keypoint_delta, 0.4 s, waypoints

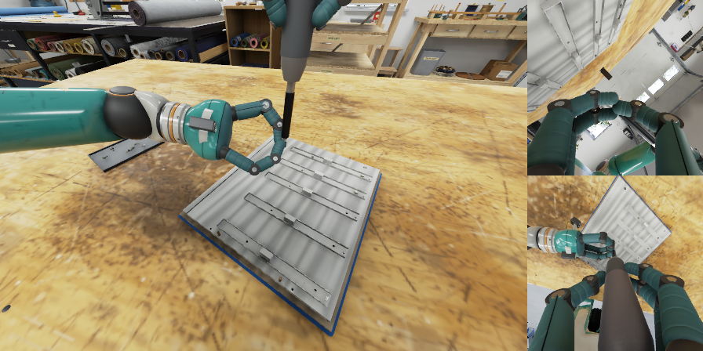R 32 6 225, 3 100 -4, 99 -2 14, 21, tips 0 -18 143, 12 20 145, -12 19 146. L 34 158 225, 98 16 -10, 18 -73 65, 0, tips 0 5 128, 12 -4 130, -12 -4 130. Base. Head 15 45. Camera 277, 0 71 71, 100 0 0

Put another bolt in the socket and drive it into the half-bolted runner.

R500498500515500502485500498t500522489i500478491m500484494 L499500501t500499499i500502499m500502499 B500500500 E499500
